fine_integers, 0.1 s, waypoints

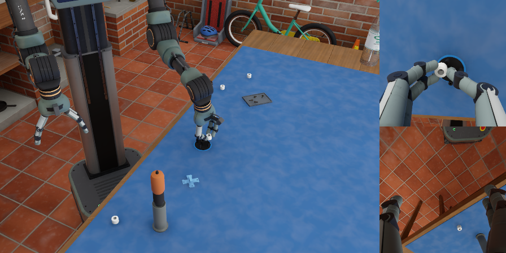R 418 -229 184, 0 0 -100, 0 100 0, 126, tips 0 -75 146, 12 74 147, -12 74 147. L 504 264 59, -7 22 -97, 31 -92 -23, 10, tips 0 14 145, 12 -15 146, -12 -13 146. Base. Camera 1409 -303 924, -70 38 -61, 47 88 1
41783,-22890,18376,20,-31403,-14,12610,0,-7489,14558,1151,7365,14673,-1151,7365,14673,50418,26404,5873,-28733,-4633,543,1048,0,1380,14474,1152,-1482,14629,-1151,-1274,14589,0,0,0

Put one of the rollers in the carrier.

41779,-22909,18369,20,-31402,-24,12610,0,-7487,14559,1152,7361,14675,-1151,7361,14675,50790,25876,4848,-28614,-4628,512,0,0,494,14086,1151,-524,14262,-1152,-607,14340,-12,39,0
